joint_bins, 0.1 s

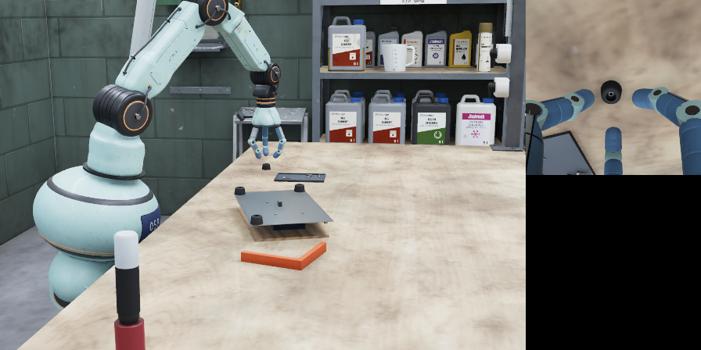R joints -57 31 96 -13 47 21, 266 443 812, 1 0 -100, 70 71 1, 44, tips 0 -30 147, 26 15 147, -26 15 147. Torso joints 155. Base. Camera 685 -1849 1244, -18 96 -21, 98 18 -1

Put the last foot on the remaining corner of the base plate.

128 129 128 128 126 128 78 128 128 128 128 128 128 128 128 128 128 128 128 128
